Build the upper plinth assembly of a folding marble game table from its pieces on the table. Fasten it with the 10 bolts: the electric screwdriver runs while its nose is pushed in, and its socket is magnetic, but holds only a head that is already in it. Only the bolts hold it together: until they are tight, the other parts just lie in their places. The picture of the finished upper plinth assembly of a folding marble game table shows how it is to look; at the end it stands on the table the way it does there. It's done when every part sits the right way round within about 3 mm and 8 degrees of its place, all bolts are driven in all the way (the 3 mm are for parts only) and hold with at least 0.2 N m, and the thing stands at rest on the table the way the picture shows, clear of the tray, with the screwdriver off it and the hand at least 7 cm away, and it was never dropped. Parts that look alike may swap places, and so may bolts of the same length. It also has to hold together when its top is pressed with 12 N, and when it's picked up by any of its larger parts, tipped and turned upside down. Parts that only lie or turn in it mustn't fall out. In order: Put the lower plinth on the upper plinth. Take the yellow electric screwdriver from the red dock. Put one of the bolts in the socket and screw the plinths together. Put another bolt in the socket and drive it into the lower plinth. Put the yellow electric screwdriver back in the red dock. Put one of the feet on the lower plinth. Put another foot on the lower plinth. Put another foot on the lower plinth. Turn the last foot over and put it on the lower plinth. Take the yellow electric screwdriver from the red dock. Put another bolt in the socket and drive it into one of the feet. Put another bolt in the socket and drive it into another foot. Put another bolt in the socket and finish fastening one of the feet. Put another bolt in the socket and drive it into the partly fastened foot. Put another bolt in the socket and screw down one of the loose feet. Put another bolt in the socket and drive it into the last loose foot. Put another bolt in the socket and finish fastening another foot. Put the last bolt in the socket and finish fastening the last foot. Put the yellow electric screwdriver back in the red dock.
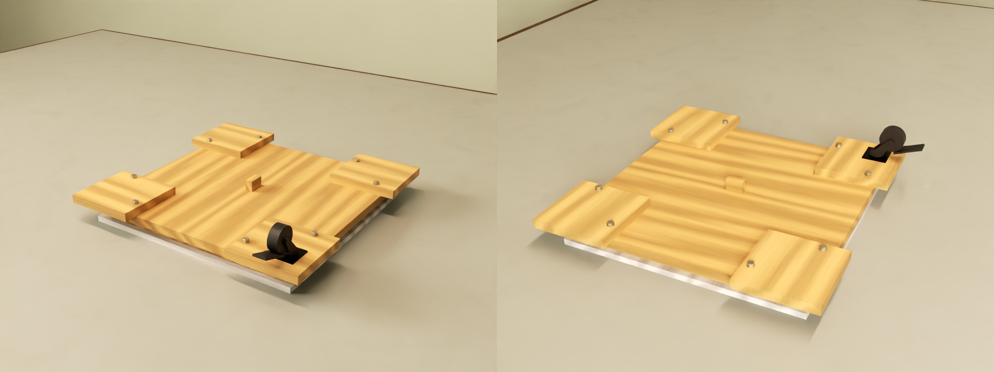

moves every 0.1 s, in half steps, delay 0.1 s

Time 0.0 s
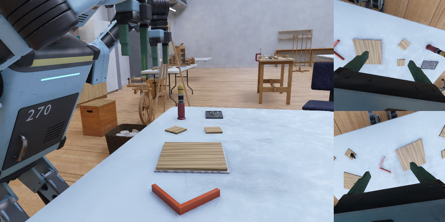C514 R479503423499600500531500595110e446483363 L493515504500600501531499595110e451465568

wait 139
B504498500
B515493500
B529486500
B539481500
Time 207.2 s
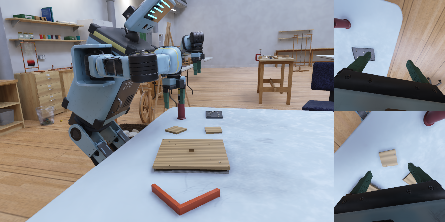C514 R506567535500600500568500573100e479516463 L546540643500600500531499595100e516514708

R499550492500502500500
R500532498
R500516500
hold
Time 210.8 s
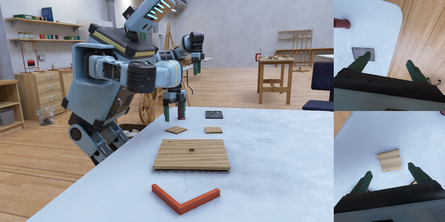C514 R506580533500600499569501572100e477523462 L546540643500600501531499595100e516514708

R500522502
R499530504
R499538504502500500500
R499542504
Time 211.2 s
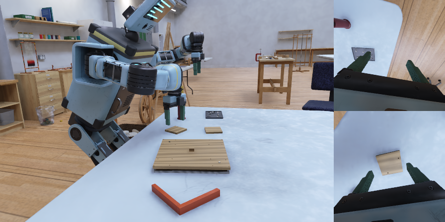C514 R506586533499600500569501572092e478524462 L546541643500600501531499595100e516514708

R500540502
R500530502
R500522500
R502514500
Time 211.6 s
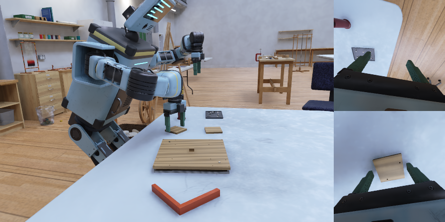C514 R506593534499600500569500572092e477529463 L546541643500600501531499595100e516514708

R502508500
hold
hold
R500500500500500500460
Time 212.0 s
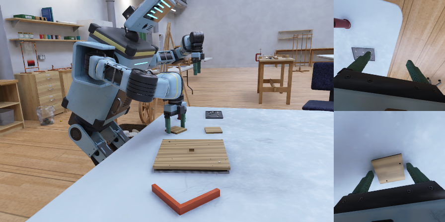C514 R506595534499600500569500572092e477530463 L546540643500600501531499595100e516514708

R500500500500500500460
R500500500500500500460
R500500500500500500460
R500500500500500500490
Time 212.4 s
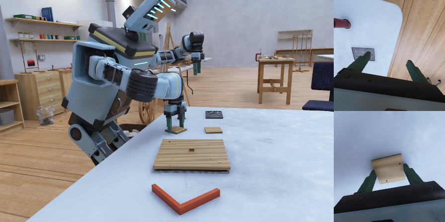C514 R506595534499600500569500572074e477530463 L546540643500600501531499595100e516514708

R500500500500500500490
R500500500500500500490
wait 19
R500496500
R498486500
R500472498500504500500
R503460492500508500500
R508448485500518500500
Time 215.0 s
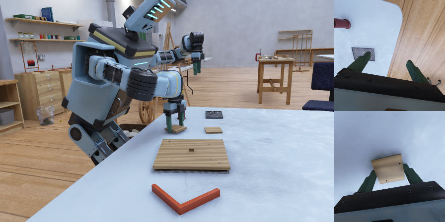C514 R506592533499600500570500571074e477529463 L546541643500600501531499595100e516514708

R516440474500532502500
R523440463500548502500
R531448454500562500500e482468481
R534462448500570500500
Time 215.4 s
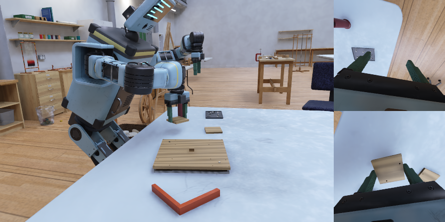C514 R509580528499600500584501554074e475523460 L546540643500600500531499595100e516514708

R532478444500572500500
R531490442498574500500
R530498444498574500500
R534500444500574500500e481494489
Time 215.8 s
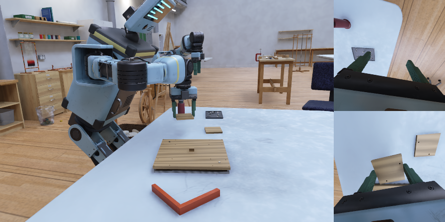C514 R516574517499600500600501503074e470520455 L546540643500600500531499595100e516515708

R534500444500572500500
R532500444498572498500
R532502444498574498500
R534500444500574498500
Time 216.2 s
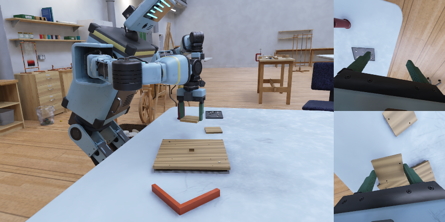C514 R523574505499600500587501450074e466519453 L546541643500600500531499595100e515514708

R532502446500574500500
R532500446500574500500
R532498444498574498500e500494498
R532500444498570498500
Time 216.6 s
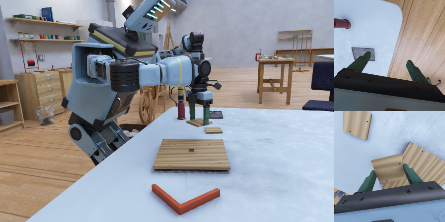C514 R531574493500600500547500412074e465520453 L546541643500600501531499595100e515514708

R530506448500566498500
R527512455500556500500
R521520469500542500500
R515522482498526500500
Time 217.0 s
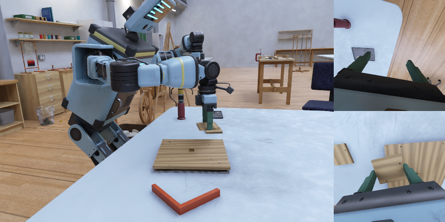C514 R537576482500600500500500400074e466520453 L546540643500600501531499595100e516515708

R507522491498512500500
R503518496
hold
hold
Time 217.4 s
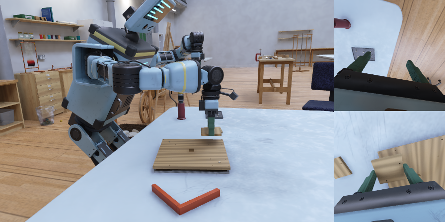C514 R539580479500600499488499401074e467522454 L546541643500600501531499595100e516515708

hold
hold
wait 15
R504504501
R516516500
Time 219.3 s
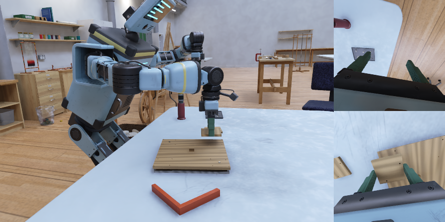C514 R539580479500600499488499401074e467522454 L546540643500600501531499595100e516515708

R528526500502502500500
R530530500
R522528499500500498500
R510522499
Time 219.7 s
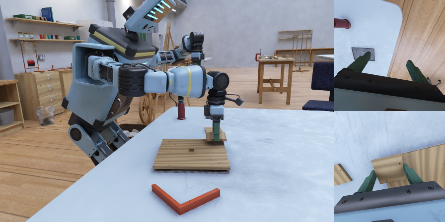C514 R544586479500600500487500401074e471524456 L546541643500600501531499595100e516515708

R504510501
hold
R500500500
hold
hold
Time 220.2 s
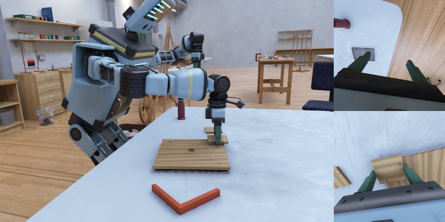C514 R545588479500600500487500401074e472526457 L546541643500600501531499595100e516515708

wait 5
R500502500
R500504500
R500506500
R500506500
hold
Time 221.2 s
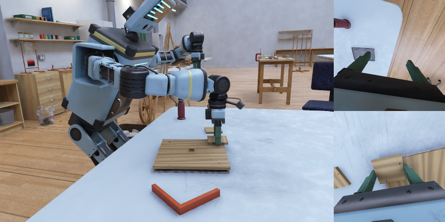C514 R545588479500600500487500401074e472526457 L546540643500600501531499595100e516515708

R500504500
R500504500
R500506500
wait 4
Re497516504
hold
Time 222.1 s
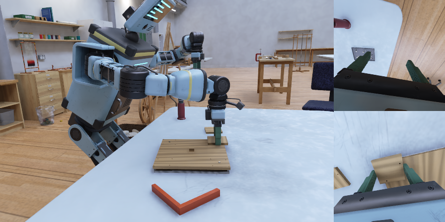C514 R545589479501600500487500401074e472526457 L546540643500600500531499595100e516515708

hold
hold
hold
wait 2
R500506500500500500517
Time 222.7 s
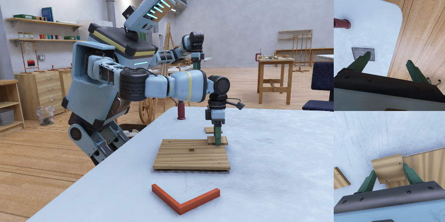C514 R545589479501600500487500401074e471528458 L546541643500600500531499595100e516514708

hold
hold
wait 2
R500496500
R500490500
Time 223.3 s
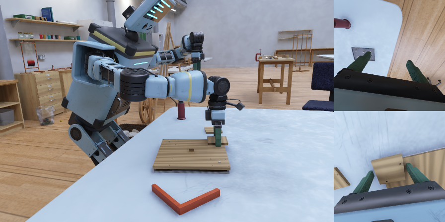C514 R545589479500600500487500401090e471528458 L546540643500600500531499595100e516514708

R500478500
R500470500
R500466500
R502468500
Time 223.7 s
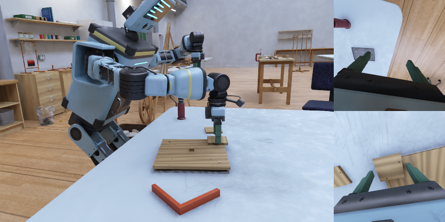C514 R545585479501600500487500401091e471526457 L546540643500600501531499595100e516514708

R502472500
R502480500
R500490500
R500496500
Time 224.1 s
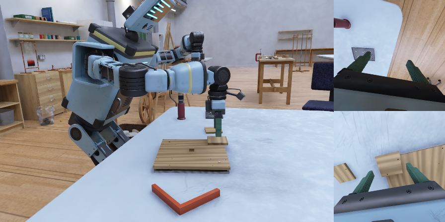C514 R545580479501600500488500401091e471524457 L546540643500600501531499595100e516514708

hold
hold
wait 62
R500496500
R498488500
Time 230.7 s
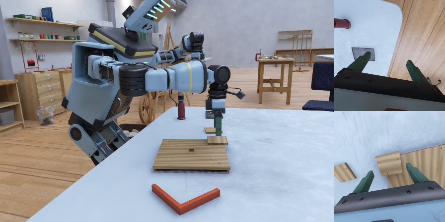C514 R545579479501600500487500401091e471524457 L546540643500600501531499595100e516514708

R499478506500496500500
R500474512500488500500
R503474525500474500500
R503478537500460502500
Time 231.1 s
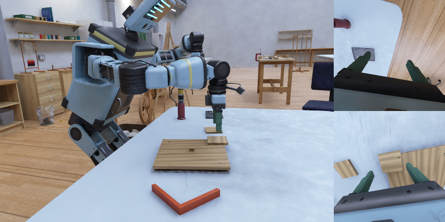C514 R545574481501600500494500400091e472522457 L546540643500600501531499595100e516514708

R503484549500448502510
R506494557500438502500
R507498564500434500500
R507498564500432500500
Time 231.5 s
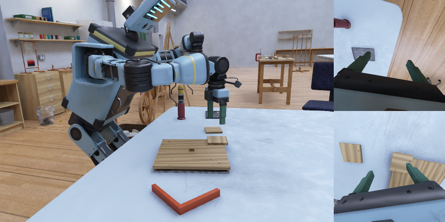C514 R546572492500600500534500406091e476521460 L546540643500600501531499595100e516514708

R505498565500430500500
R503500567500430502500
R503502567500430502500
R505504567500430500500
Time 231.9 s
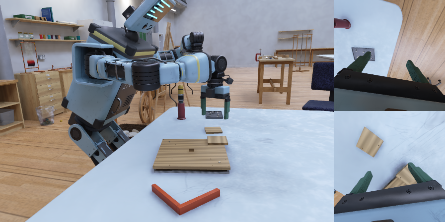C514 R547571506499600500577501436101e481521465 L546540643500600501531499595100e516514708

R505512565500434500500
R505520561500438500500
R503526551502446500500e521506525
R503530537502460500500
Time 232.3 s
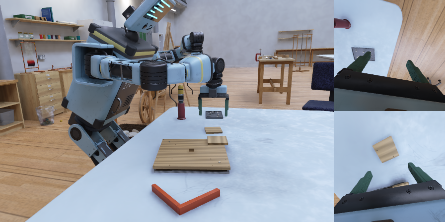C514 R548575520499600500598501479101e487522472 L546541643500600501531499595100e516514708

R503528523500474500500
R502526514500488500500
R501516506500496500500
hold
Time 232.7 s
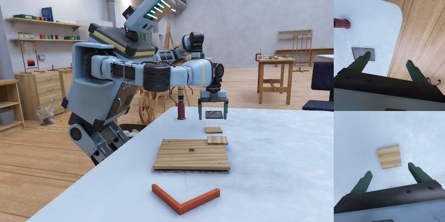C514 R549580524499600500600501495101e490524475 L546540643500600501531499595100e516514708

hold
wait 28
R500502502
R501508504
R503518507500500500492
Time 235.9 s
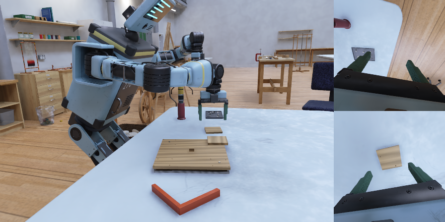C514 R549581524499600500600501496101e490525475 L546540643500600501531499595100e516514708

R505528509
R505536511
R504540513
R504540513502502498500
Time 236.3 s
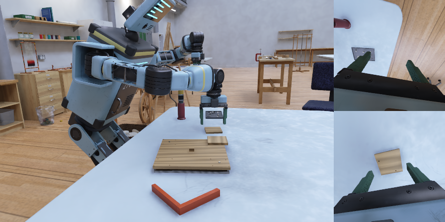C514 R550587526499600500600501496093e491527477 L546541643500600501531499595100e516514708

R503534508
R502526502
R500518500
R500510500
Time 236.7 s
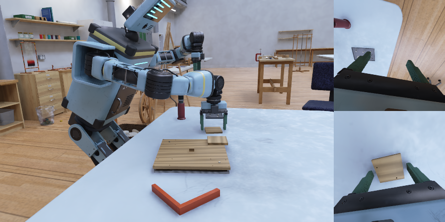C514 R550594528499600501600501495093e491531479 L546540643500600501531499595100e516514708

hold
hold
R500500500500500500460
R500500500500500500460
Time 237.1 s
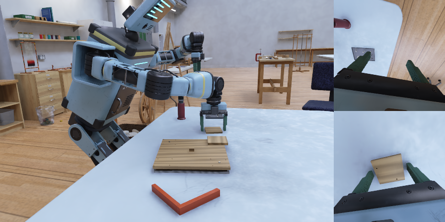C514 R550595528500600501600501495091e491532479 L546540643500600501531499595100e516514708

R500500500500500500460
R500500500500500500490
R500500500500500500490
R500500500500500500490
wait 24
R500494500
R500486500
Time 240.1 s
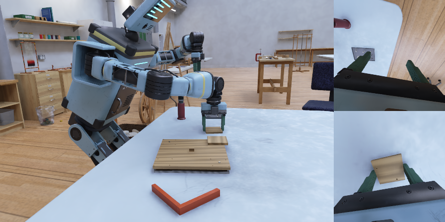C514 R550595528499600501600501495074e491532479 L546540643500600501531499595100e516514708

R500474498500502500500
R499462496500508500500
R499456492500522500500
R498456488500536500500
